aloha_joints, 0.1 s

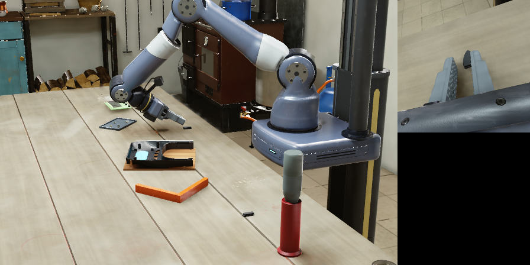R joints 29 65 70 -24 100 -20, 340 -255 33, -85 2 -53, 2 100 0, 20. Torso joints 430. Base. Camera 966 1583 604, -34 -89 -30, -94 35 -1
[0.505, 1.127, 1.216, -0.411, 1.739, -0.342, 0.18, 0.430, 0.000, 0.000, 0.000]

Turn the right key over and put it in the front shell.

[0.512, 1.133, 1.241, -0.417, 1.708, -0.336, 0.18, 0.430, 0.000, 0.000, 0.000]
